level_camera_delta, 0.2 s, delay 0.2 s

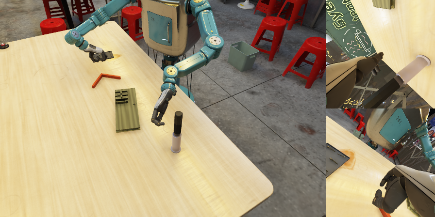R -399 766 1183, 7 100 0, 99 -7 14, 5, tips 18 32 106, 18 62 108, 6 43 74. L 38 671 591, 49 32 -81, 87 -14 47, 0, tips 65 -96 80, 23 -80 105, 5 -84 111. Base. Camera 833, 0 71 71, 100 -1 0

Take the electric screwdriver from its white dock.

R500500500500500500501t500500500i500500500m500500500 L536501471t500499500i500500500m500500500
